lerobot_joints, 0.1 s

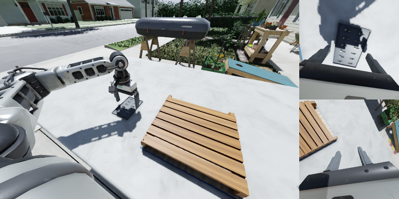R joints 103 59 -64 103 -88 89 -30, 490 -246 301, 56 26 -79, 82 -31 48, 52. L joints 67 68 -63 109 -96 97 -139, 405 324 35, 0 -2 -100, -3 100 -2, 110. Torso joints 259. Base. Head 28 40. Camera 115 40 382, 68 36 -64, 47 -88 0
{"right_j1.pos": 102.9, "right_j2.pos": 59.4, "right_j3.pos": -63.7, "right_j4.pos": 103.1, "right_j5.pos": -87.8, "right_j6.pos": 89.2, "right_j7.pos": -30.2, "right_grip.pos": 47, "left_j1.pos": 66.5, "left_j2.pos": 68.1, "left_j3.pos": -63.4, "left_j4.pos": 109.3, "left_j5.pos": -95.6, "left_j6.pos": 96.5, "left_j7.pos": -139.4, "left_grip.pos": 100, "t1.pos": 259.1, "forward.pos": 0.0, "left.pos": 0.0, "turn_left.pos": 0.0, "pan.pos": 28.0, "tilt.pos": 40.1}

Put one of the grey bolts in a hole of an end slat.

{"right_j1.pos": 102.9, "right_j2.pos": 59.4, "right_j3.pos": -63.7, "right_j4.pos": 103.1, "right_j5.pos": -87.8, "right_j6.pos": 89.2, "right_j7.pos": -30.2, "right_grip.pos": 47, "left_j1.pos": 66.7, "left_j2.pos": 69.1, "left_j3.pos": -61.8, "left_j4.pos": 106.9, "left_j5.pos": -91.7, "left_j6.pos": 96.2, "left_j7.pos": -135.9, "left_grip.pos": 63, "t1.pos": 259.1, "forward.pos": 0.0, "left.pos": 0.0, "turn_left.pos": 0.0, "pan.pos": 27.9, "tilt.pos": 40.1}
